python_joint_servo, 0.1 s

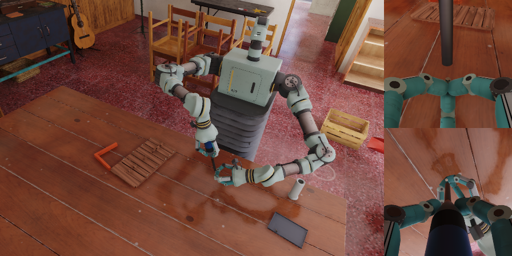R joints 99 17 -93 83 -98 92 91, 524 15 212, -8 29 -95, -57 77 28, 21, tips 0 -19 146, 17 8 146, -17 8 146. L joints 53 45 -73 95 -69 40 -137, 515 55 67, 16 -90 -40, -82 -35 45, 0, tips 0 8 133, 7 -4 133, -6 -4 133. Torso joints 312. Base. Camera 1290 244 997, -71 -30 -64, -45 89 8
right.servo_j([1.731, 0.296, -1.624, 1.441, -1.707, 1.609, 1.591])
right.gripper.move(0.021)
right.move_thumb(0.000, -0.019, 0.146)
right.move_index(0.017, 0.008, 0.146)
right.move_middle(-0.017, 0.008, 0.146)
left.servo_j([0.927, 0.779, -1.272, 1.660, -1.199, 0.694, -2.398])
left.gripper.move(0.000)
left.move_thumb(0.000, 0.008, 0.133)
left.move_index(0.007, -0.004, 0.133)
left.move_middle(-0.006, -0.004, 0.133)
torso.move(0.312)
base.move(0.000, 0.000, 0.000)

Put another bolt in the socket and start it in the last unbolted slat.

right.servo_j([1.733, 0.296, -1.623, 1.442, -1.707, 1.610, 1.591])
right.gripper.move(0.006)
right.move_thumb(-0.002, 0.000, 0.136)
right.move_index(-0.010, -0.006, 0.126)
right.move_middle(0.012, -0.006, 0.125)
left.servo_j([0.927, 0.780, -1.272, 1.660, -1.199, 0.694, -2.397])
left.move_thumb(0.000, 0.004, 0.130)
left.move_index(0.002, -0.001, 0.129)
left.move_middle(-0.001, -0.001, 0.129)
